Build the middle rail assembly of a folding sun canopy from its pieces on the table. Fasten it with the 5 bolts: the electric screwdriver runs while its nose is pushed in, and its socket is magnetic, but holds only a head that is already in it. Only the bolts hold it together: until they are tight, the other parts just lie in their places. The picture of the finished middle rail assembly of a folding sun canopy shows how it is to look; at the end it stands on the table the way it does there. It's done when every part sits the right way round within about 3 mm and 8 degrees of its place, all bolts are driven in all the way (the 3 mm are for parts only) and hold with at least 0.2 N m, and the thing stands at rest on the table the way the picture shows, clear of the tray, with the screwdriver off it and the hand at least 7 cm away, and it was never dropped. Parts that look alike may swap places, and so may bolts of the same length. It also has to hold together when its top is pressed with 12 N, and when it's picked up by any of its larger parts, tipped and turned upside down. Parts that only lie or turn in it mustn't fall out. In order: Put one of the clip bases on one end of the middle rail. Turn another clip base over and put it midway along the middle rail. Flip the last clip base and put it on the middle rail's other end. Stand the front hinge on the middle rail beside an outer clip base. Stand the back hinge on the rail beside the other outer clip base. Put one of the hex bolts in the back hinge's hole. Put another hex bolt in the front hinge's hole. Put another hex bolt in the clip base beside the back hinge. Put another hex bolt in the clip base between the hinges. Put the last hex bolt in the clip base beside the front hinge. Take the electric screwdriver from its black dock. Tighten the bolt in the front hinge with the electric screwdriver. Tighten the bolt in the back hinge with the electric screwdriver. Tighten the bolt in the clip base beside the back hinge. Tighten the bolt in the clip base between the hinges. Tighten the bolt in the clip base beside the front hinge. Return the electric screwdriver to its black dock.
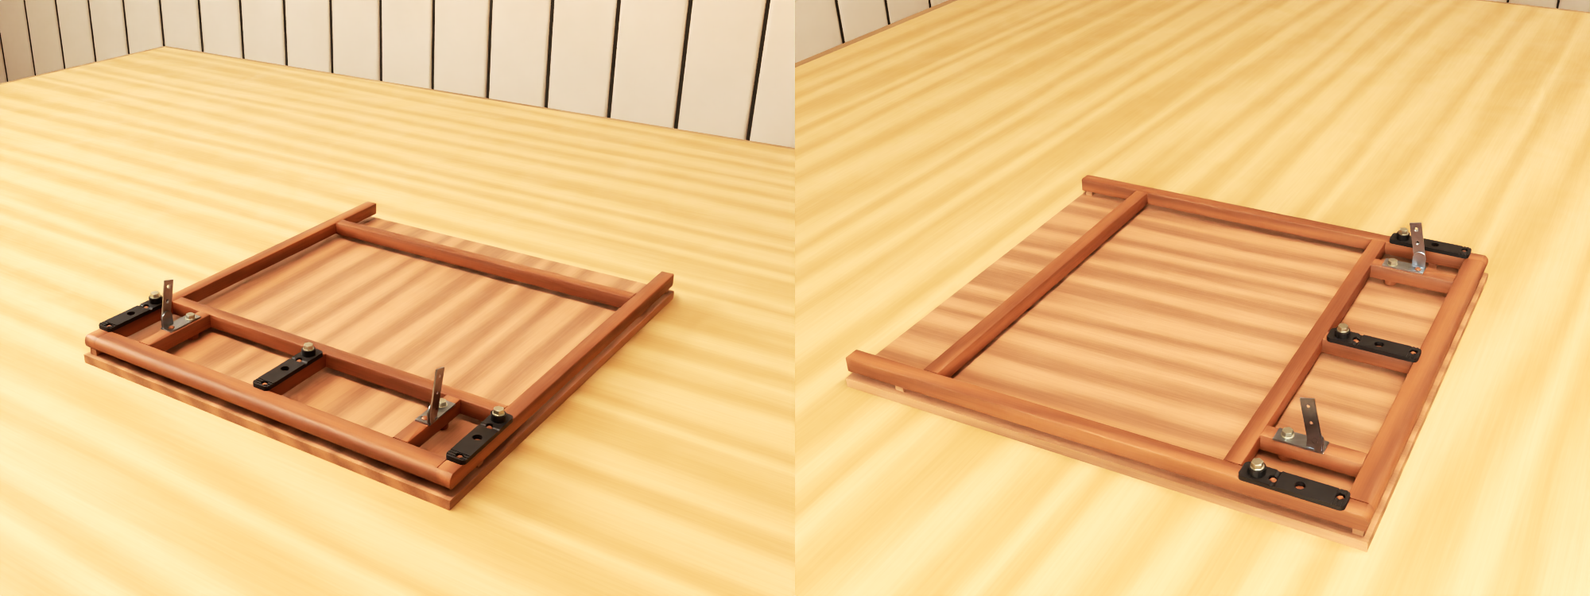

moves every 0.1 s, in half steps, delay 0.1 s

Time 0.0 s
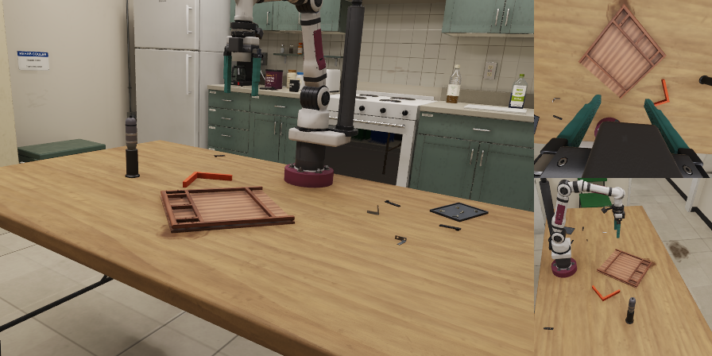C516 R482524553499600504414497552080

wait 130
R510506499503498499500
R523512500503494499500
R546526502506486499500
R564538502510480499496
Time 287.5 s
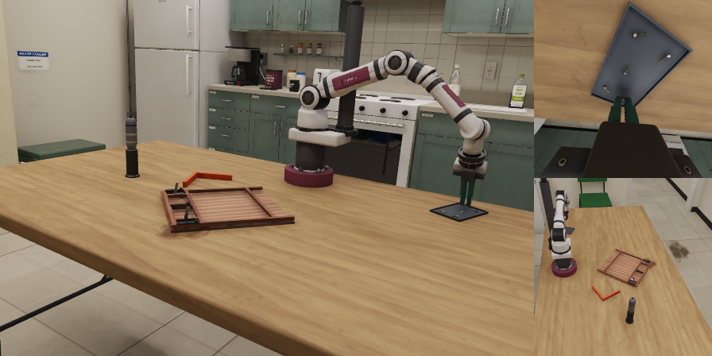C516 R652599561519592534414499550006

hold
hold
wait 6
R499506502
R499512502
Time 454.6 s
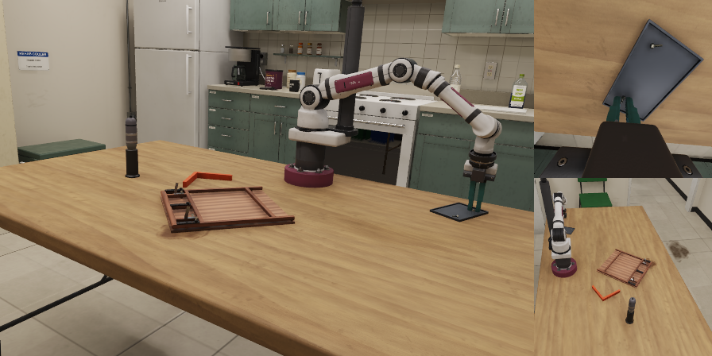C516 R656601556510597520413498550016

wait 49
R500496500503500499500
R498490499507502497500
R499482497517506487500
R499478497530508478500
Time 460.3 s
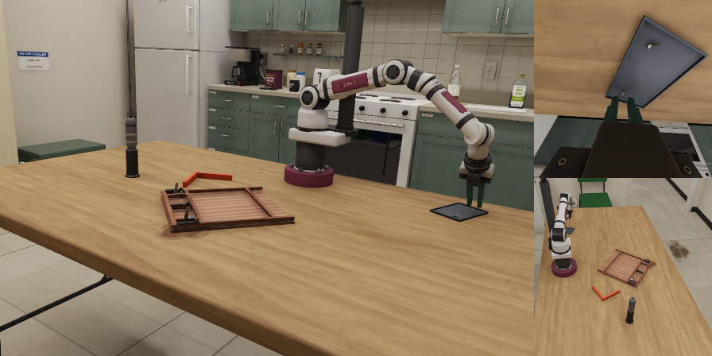C516 R656597555532583546418500557016

R499498497545518462500
R498504499536514468500
R498510499524510480500
R498512499511504490500
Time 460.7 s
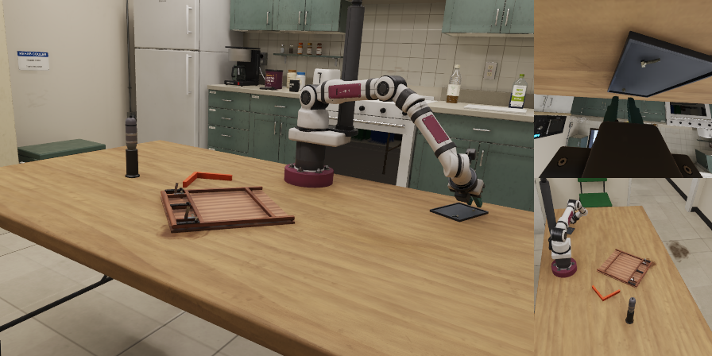C516 R655597555558552563425501567016

R500510500505502496500
hold
R500502500500500500500
hold
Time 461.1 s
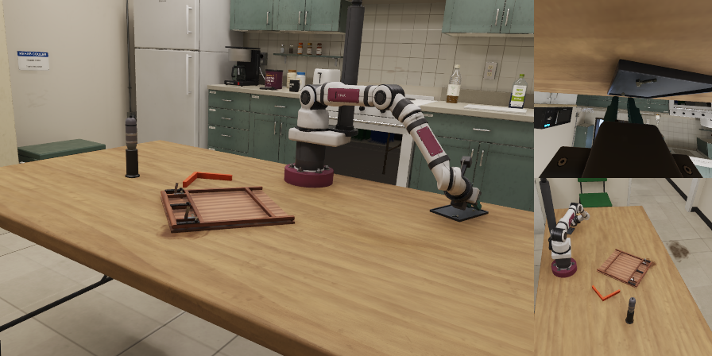C516 R655599555561545565427501569016

hold
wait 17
R500500500500498500500
hold
R500502500500496500500
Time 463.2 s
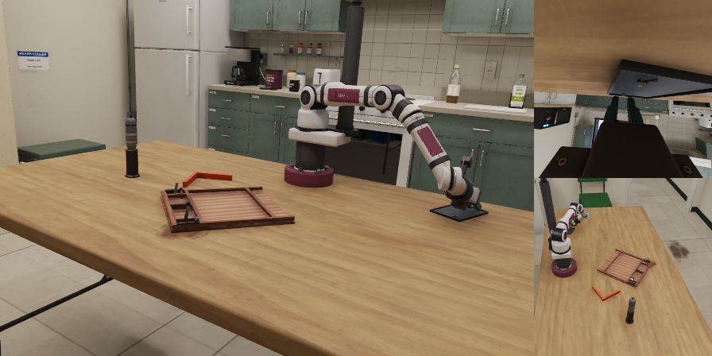C516 R655599555561545565426501568016

R500502500500496500500
R500500500500496500500
R497502501500496500500
R498502499500496500500
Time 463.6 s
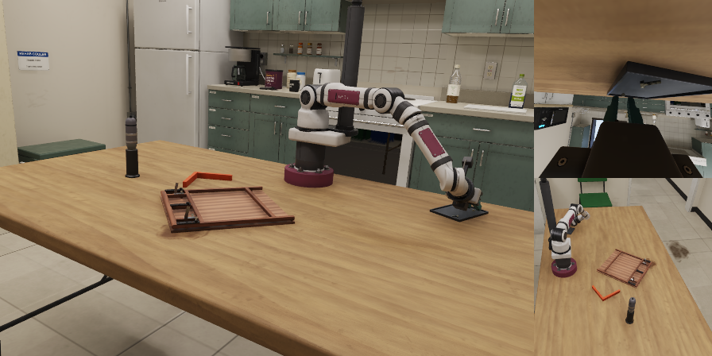C516 R655600555559546567424501566016

R500502500
R500502500500496500500
R500502500
R500504500
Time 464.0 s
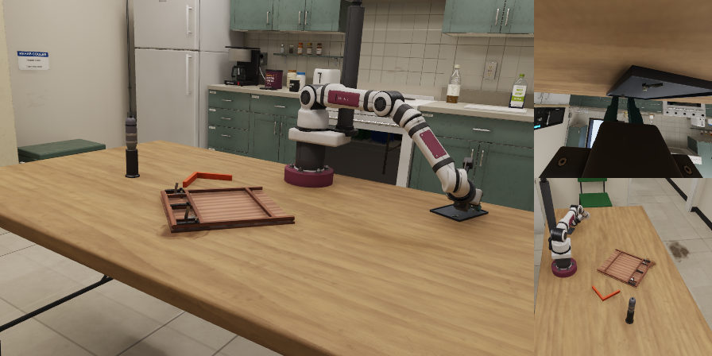C516 R655600554557545569423501563016

R500506500
R500506500
R500504500500500500494
hold
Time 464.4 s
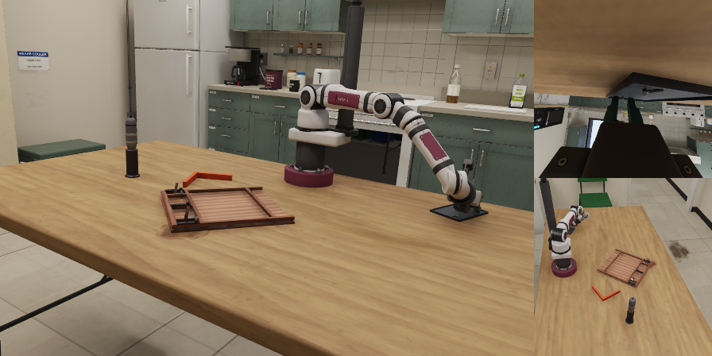C516 R655601555557545569423501563016

R500502500
hold
R500502500500500500490
hold
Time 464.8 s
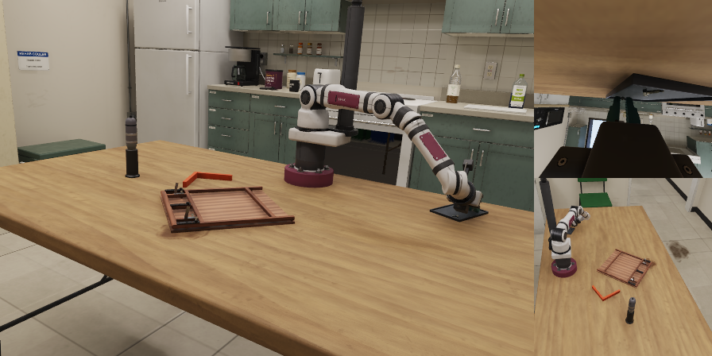C516 R655601554557545569423501563006

hold
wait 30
R497496501499500502500
R492490498
R477476491502502508500
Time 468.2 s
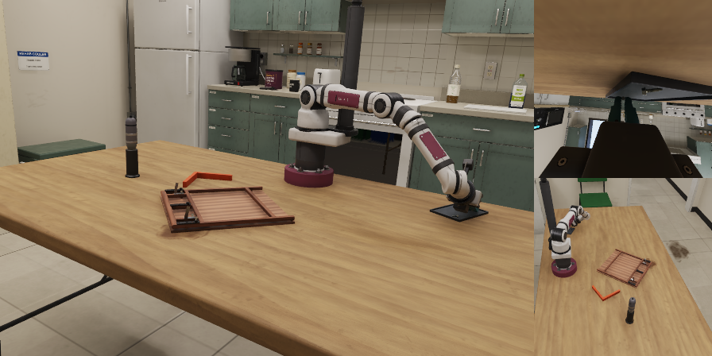C516 R654600554557546569423501563006

R457462483503506514500
R434456481506508518500
R419454483507508523500
R409458484506508525500
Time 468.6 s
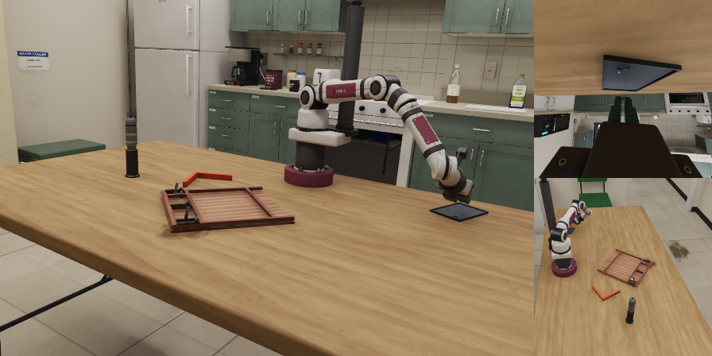C516 R644592551556550566427491568006

R404464484506508525500
R403470483504508524500
R401474482503508525500
R401478482501510524500
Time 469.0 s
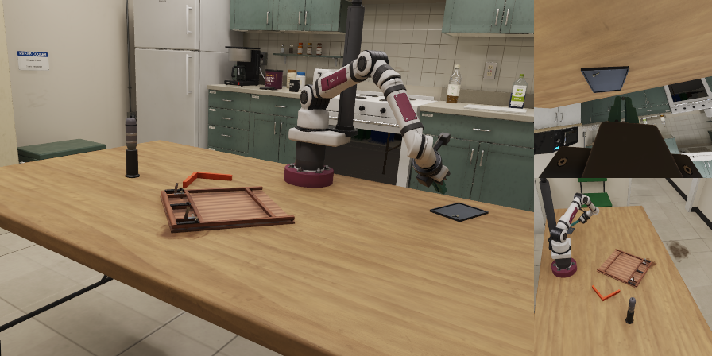C516 R623585547552557563436478573006

R401484482501512524500
R399488481499512525500
R398492479499512525500
R395496480499512525500
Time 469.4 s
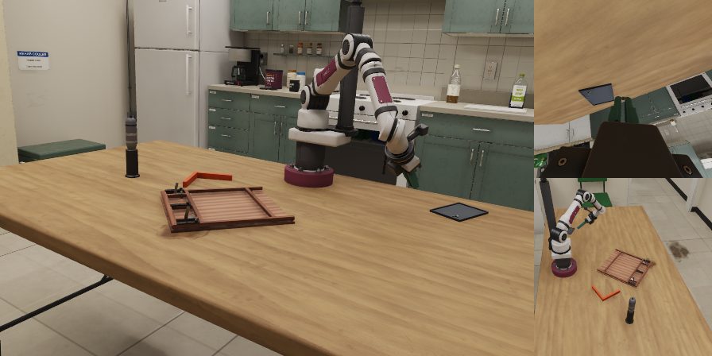C516 R602581543548566558448468579006

R395502480499512525500
R397502481497514524500
R399502485497514524500
R398502487497514524500
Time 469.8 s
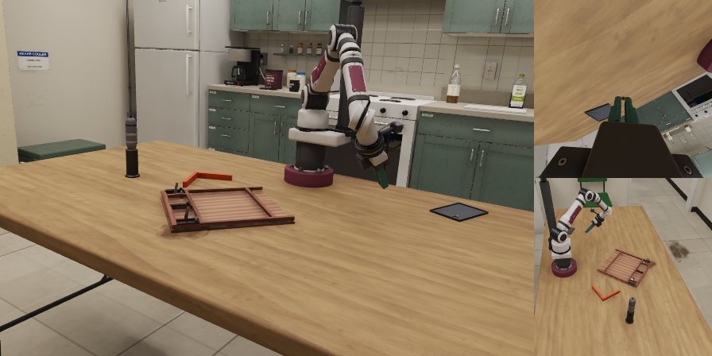C516 R580580540543574551463462585006

R395502487497516524500
R394502489497516524500
R394500489499514525500
R393498486497514524500
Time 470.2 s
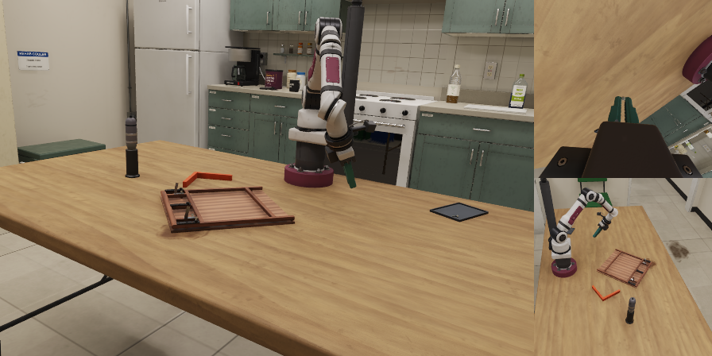C516 R558580538536582545480460589006

R392498485497516524500
R392498488496516526500
R395494487494516525500
R396494486494514525500
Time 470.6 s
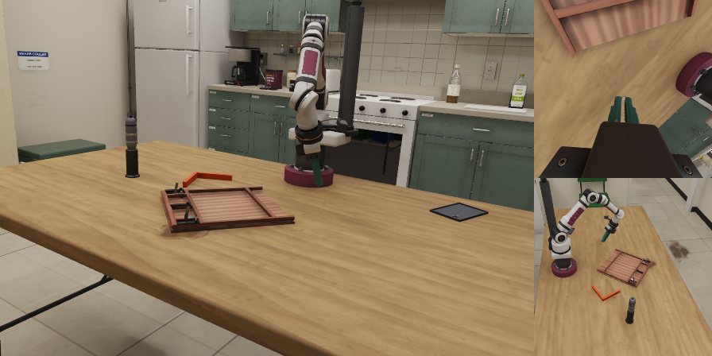C516 R536579535527588539498460592006

R396494486493514526500
R392496488493516526500
R391496490493516526500
R390496491493516526500
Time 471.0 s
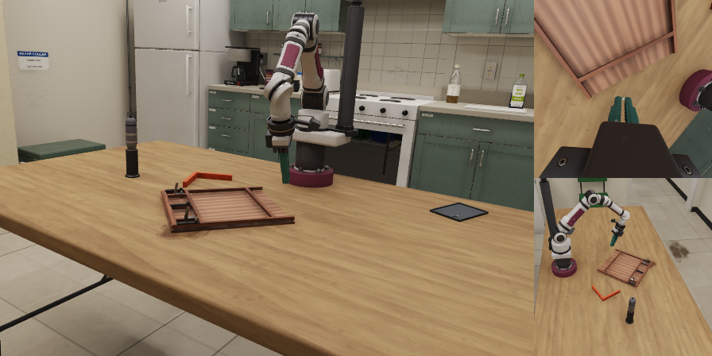C516 R514578533516593532515466593006

R390498491492516525500
R392502492492516525500
R392506492492516528500
R393510491492516528500
